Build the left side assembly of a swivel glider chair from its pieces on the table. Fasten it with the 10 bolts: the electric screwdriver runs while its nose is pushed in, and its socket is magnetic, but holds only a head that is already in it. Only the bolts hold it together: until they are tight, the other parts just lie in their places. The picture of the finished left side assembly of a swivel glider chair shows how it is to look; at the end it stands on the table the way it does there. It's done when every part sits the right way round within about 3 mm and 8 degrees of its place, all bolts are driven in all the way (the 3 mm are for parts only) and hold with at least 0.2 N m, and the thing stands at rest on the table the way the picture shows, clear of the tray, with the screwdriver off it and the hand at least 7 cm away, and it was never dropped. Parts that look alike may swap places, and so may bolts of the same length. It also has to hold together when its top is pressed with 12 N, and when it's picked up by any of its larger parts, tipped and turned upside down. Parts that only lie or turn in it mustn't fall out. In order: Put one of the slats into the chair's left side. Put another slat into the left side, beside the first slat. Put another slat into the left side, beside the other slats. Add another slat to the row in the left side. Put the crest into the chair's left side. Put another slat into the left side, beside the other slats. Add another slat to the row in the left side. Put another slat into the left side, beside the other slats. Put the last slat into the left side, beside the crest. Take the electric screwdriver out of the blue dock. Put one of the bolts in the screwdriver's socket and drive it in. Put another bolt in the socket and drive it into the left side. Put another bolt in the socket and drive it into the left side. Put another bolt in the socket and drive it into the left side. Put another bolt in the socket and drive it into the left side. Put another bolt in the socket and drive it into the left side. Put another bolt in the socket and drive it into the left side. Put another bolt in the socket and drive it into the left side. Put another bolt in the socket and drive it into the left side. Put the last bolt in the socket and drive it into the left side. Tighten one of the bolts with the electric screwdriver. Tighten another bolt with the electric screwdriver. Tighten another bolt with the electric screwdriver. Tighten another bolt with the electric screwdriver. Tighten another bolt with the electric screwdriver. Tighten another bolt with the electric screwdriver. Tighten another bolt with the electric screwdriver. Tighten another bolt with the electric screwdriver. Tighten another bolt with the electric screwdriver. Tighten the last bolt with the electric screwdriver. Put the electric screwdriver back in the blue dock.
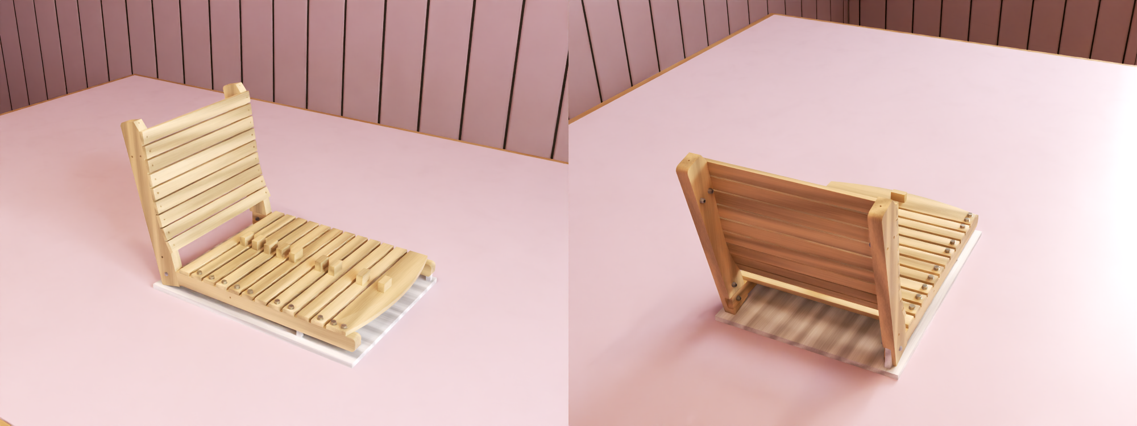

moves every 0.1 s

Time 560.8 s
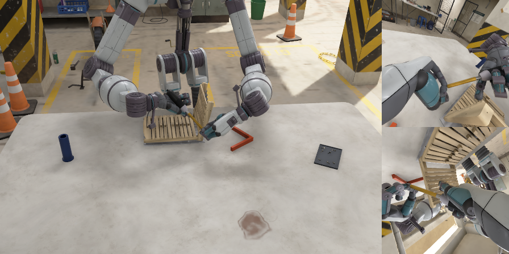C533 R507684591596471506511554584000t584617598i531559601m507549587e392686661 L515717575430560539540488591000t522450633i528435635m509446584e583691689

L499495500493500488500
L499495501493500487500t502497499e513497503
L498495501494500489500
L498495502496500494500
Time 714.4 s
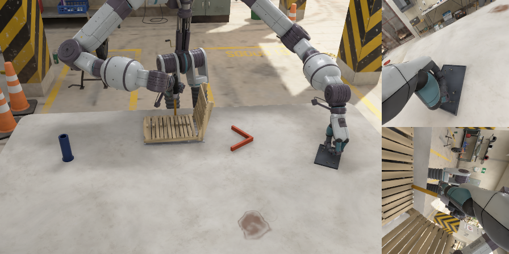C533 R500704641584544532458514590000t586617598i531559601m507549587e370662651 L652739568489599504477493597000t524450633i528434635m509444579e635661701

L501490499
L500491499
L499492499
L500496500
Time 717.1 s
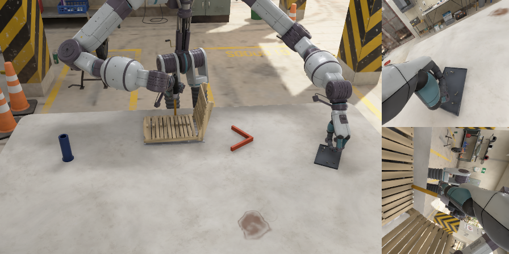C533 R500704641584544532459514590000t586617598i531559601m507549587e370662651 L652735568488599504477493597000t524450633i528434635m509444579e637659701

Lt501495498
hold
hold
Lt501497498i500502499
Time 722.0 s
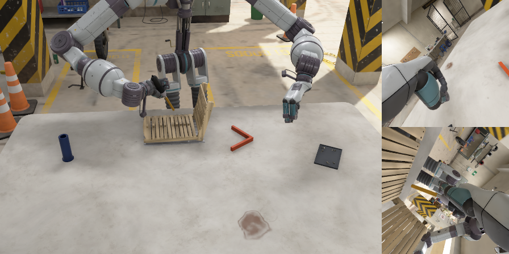C533 R484691635594500534467517593000t586617598i531559601m507549587e360656661 L602700565501594466557527578000t524449633i528434635m509445581e643656712

R510476464508505503500 L470491499493516496500
R514480457510505504500 L470493499492516496500
R515484455510506504500 L470493499492515497500m500500501
R516487454510507504500 L470494500493515497500
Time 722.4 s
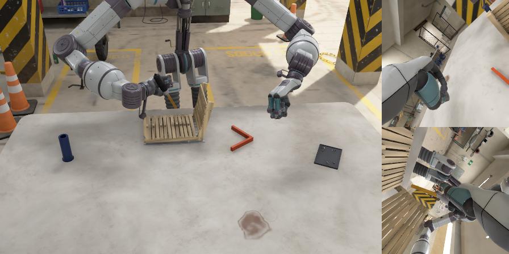C533 R490682617596501527473502596000t586617598i531559601m507549587e366659652 L588696564498590456574531559000t524449633i528434635m509445583e642656710

R516488453511507504500 L469493500493515496500
R515489454512507504500 L468495500493515496500e495501489
R515490454512508505500 L467497498493516496500
R515492453512508505500 L467498496493516496500
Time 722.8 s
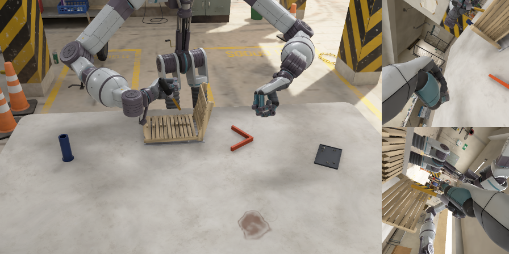C533 R496677596598503518483484597000t586617598i531559601m507549587e376663642 L574693563492584447588531537000t524449633i528434635m509445584e640657705

R514494452512508505500 L467501496493515496500
R512496453512509506500 L467504497493515496500
R511497454512509506500 L467505498492515496500
R512497455512509505500 L466504498492515496500
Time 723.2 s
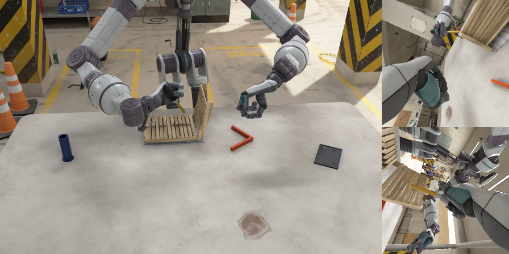C533 R502675575599508508495465594000t586617598i531559601m507549587e386665633 L560694562485579440595528512000t524449633i528434635m509445584e633661699

R512497454513509505500 L465506497493515496500
R512497452513509506500 L464508497493515496500
R513497450512509506500 L462510497493515496500e482506481
R514496450511509506500 L461512498493515496500
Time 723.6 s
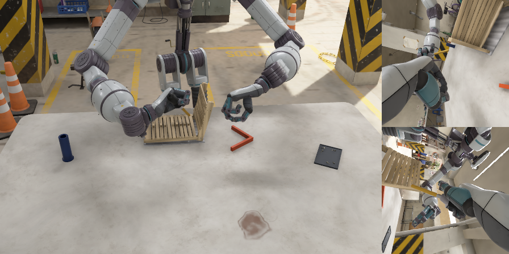C533 R507674554599514499508448585000t586617598i531559601m507549587e397665623 L543697560475573436597522487000t524449633i528434635m509445584e626665691

R515495452511508506500 L460511497493515496500
R515497452511507505500 L460510497494513496500
R514499453509507504500 L461506496495511496500
R513500459506506504500 L467504494496508497500e483500481
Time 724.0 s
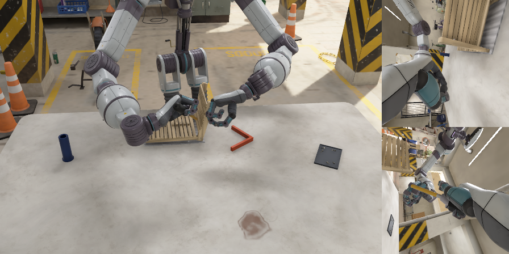C533 R514672533598520493519436575000t586617598i531559601m507549587e410662612 L526701559467568435593514467000t524449633i528434635m509445584e616668683

R512501469504504503500 L473502494497505499500
R510506485 L482498493
R507510498 L489495494500501500500
R503507502 L494494495
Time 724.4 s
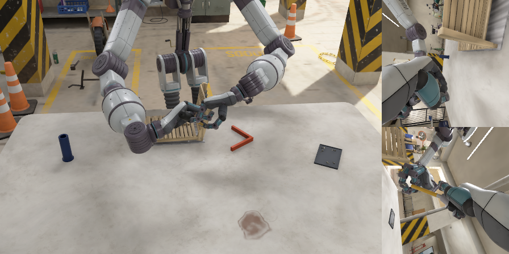C533 R518675524597522491522434572000t586617598i531559601m507549587e419660607 L517701556464567435592512462000t524449633i528434635m509445584e611667677

L497496497
L498498499
L499498499
hold
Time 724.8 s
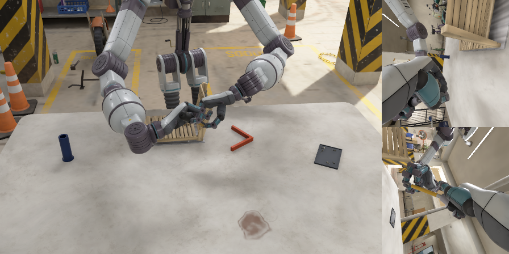C533 R518675525597523490523434572000t586617598i531559601m507549587e419661608 L516700555464567435592512462000t524449633i528434635m509445584e610667676

hold
hold
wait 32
L499499499500500499500
L498497497
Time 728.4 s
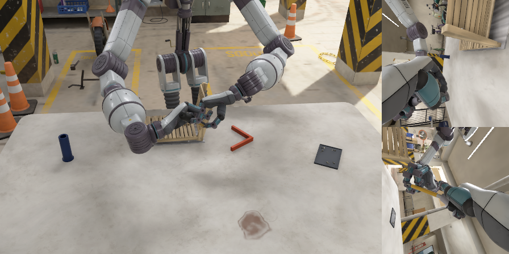C533 R518675525597523490523434572000t586617598i531559601m507549587e418661608 L516699555464567435592511462000t524449633i528434635m509445584e610667675

L497496496500501499500
L498497497
L499498498
L500498498
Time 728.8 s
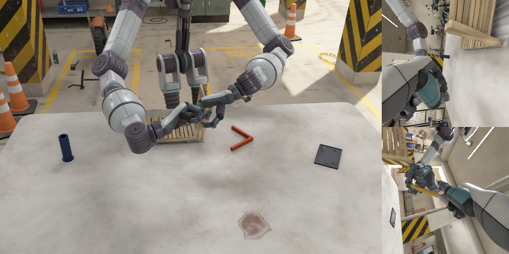C533 R518675525597523490523434572000t586617598i531559601m507549587e418661608 L515698553464567435591511461000t524449633i528434635m509445584e609666673

L499497498
L498497498
L498497497
L500497497
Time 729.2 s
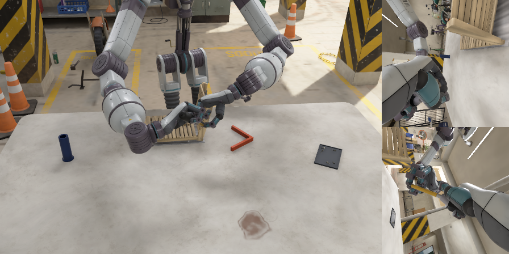C533 R518675525597523490523434572000t586617598i531559601m507549587e419660608 L514697552464567435591511461000t524450633i528434635m509445584e608665672

L500498497i500502500
L499499498
L499500498t501496498
L499500498
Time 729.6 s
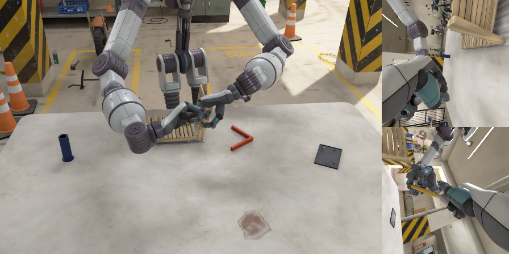C533 R518675524597523490523434572000t586617598i531559601m507549587e419660607 L514697552464567435591511461000t524450633i528434635m509445584e608665672

L499500499501499499500
L499500499502499498500
L500499498506500496500
L500498498511500494500
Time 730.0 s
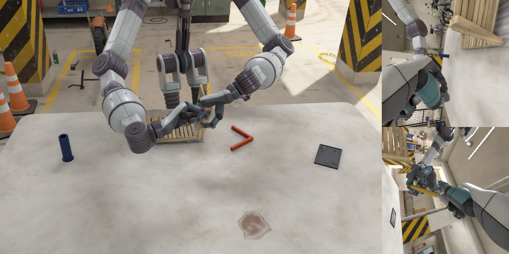C533 R518675525597523490523435572000t586617598i531559601m507549587e419660607 L514697551467571438592510462000t525450633i528434635m509445584e608663670

R500500501501501501500 L499496497513500493500
L499496497513500493500t500495497i500503498m500500499e495476475
L498496497510500495500m500500498
Ri500499495 L497495497507500497500i501504498
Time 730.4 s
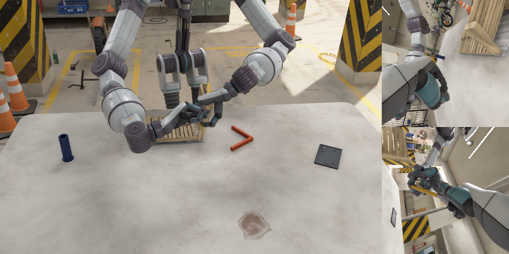C533 R518675524597524490523435572000t586617598i531558601m507549587e418660607 L514697551474583451593508463000t525449633i528433635m509445583e606655661

R501501502 L498496498m500500498
L498495498t500495498
L498497498t500494497i501505497m500499498
hold
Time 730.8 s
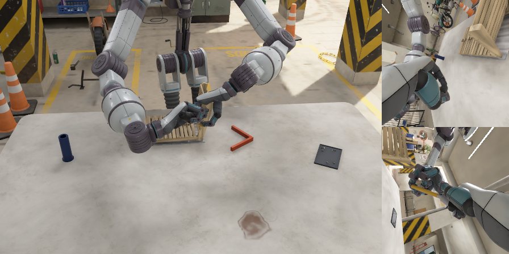C533 R518675524597524491523434572000t586617598i531558601m507549587e418660607 L513696551475585454593508463000t525449633i528434635m509445581e605653659

L499498497m500500498
L499498498t499497498i500503499m500501500
Lm500501502
Lm500500503
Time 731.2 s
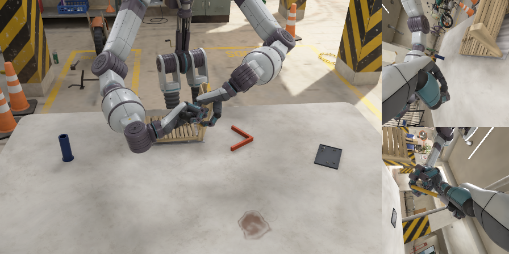C533 R518675524597524491523435572000t586617598i531558601m507549587e418660607 L513696551475585454593508463000t526449633i528434636m509445580e605653659

Li501503498m500500503
Lt499497499
hold
Li500502499m500500501
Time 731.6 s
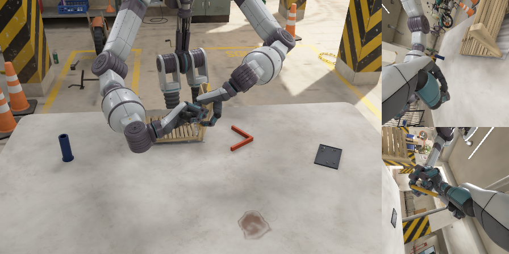C533 R518675524597524491523435572000t586617598i531558600m507549587e418660607 L513696551475585454593508463000t526449632i528435635m509445583e605653659

L500500500
L501501502t499498500m500500499
L502502502t498499500i500501499m500500499
L502502502m500500501
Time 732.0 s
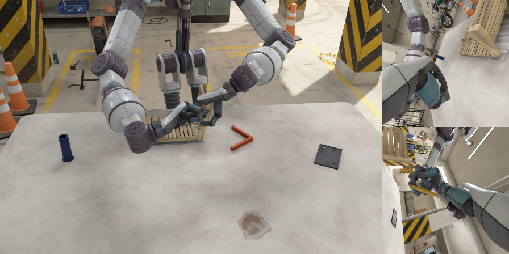C533 R518675525597524491523434572000t586617598i531558601m507549587e418660607 L514697552475585454593508463000t526448633i528434635m509445583e606654660

L502503502t499500500m500500503
L502504503i500501499m500500503
L503506506m500500503
L504508509t499501500i500500499m500500503
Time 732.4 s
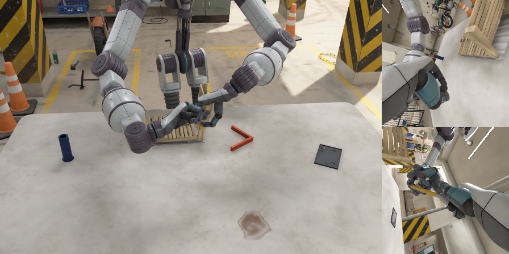C533 R518676525597523490523434572000t586617598i531558601m507549587e418661608 L515698553475585454593508463000t525449633i528434635m509445586e607655661

L503506507m500500503
Li500501500
Lt500500501i500501500m500500502
hold
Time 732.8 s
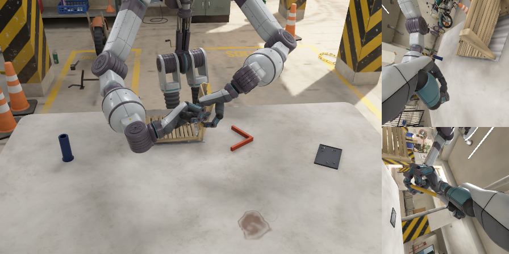C533 R518675525597523490523434572000t586617598i531558601m507549587e418661608 L516700555475585454593508463000t524449633i528434635m509445589e608656663

hold
R500499500
L501501502t500501500i500499500m500500501
L502502504t500502500i500498500m500500502
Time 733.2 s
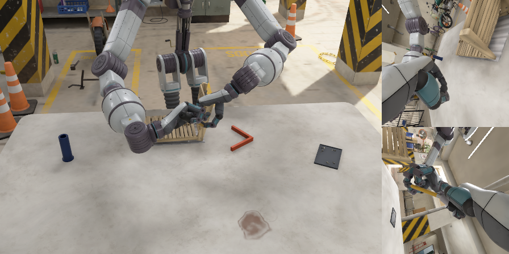C533 R518675525597523490523434572000t586617598i531558601m507549587e418661608 L516700555475585454593508463000t524449633i528433635m509446590e608656663

L503502506t500506500i499495500m500500503
L503500507t500508500i499493500
hold
L501500501
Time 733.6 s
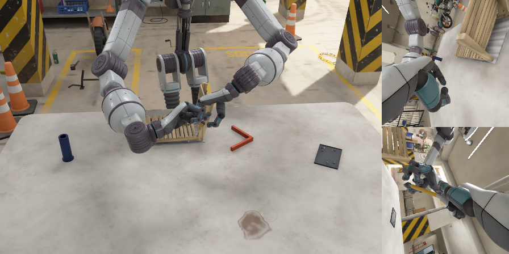C533 R518675525597523490523434572000t586617598i531558601m507549587e418661608 L517700557475585454593507463000t524457633i527427635m509446593e610656665

hold
L500500500
hold
hold
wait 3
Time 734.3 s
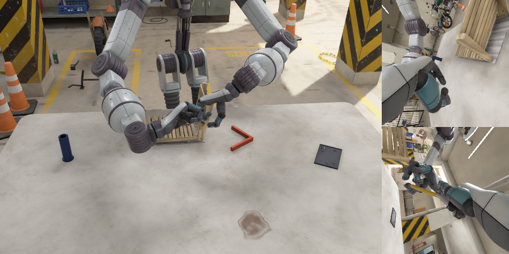C533 R518675525597523490523434572000t586617598i531558601m507549587e418661608 L517700557475585454593508463002t524458633i527426635m509446593e609656665

hold
hold
hold
hold
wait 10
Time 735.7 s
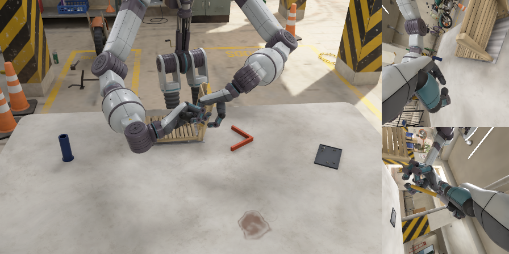C533 R518675525597523490523434571000t586617598i531558601m507549587e418661608 L517700557475585454593508463002t524458633i527426635m509446593e609656665

hold
hold
R499498499 L501499501
R498496497 L503498503
R495493500499499500500 L508496506t500498500i500501500
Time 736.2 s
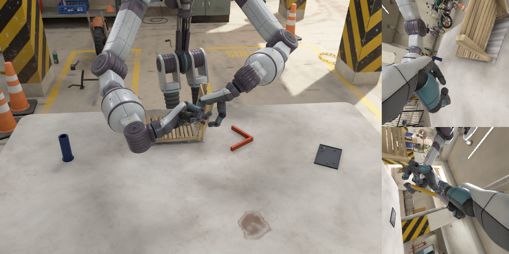C533 R517674524597523490523434572000t586617598i531558601m507549587e418660607 L518700558475585454593507463002t524458633i527426635m509446593e610656665

R491491507497498501500 L515495510501498499500e516495509
R489492520495496501500 L526498512502495499500t500499500
R489496536493493501500 L536503511503493498500
R491502547491491502500e472507519 L544509509504490498500
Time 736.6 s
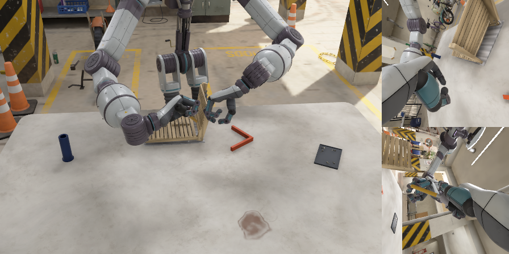C533 R513673535597524495519441579000t586617598i531558601m507549587e410660611 L530700563481587455596506472000t524456633i527427635m509446593e618655671

R493501550489490502500 L550508504505487498500
R495502551488490501500 L553510502506486498500e523493520
R495503552488489501500 L550511503506485498500
R495504552489488501500 L549512504507484498500
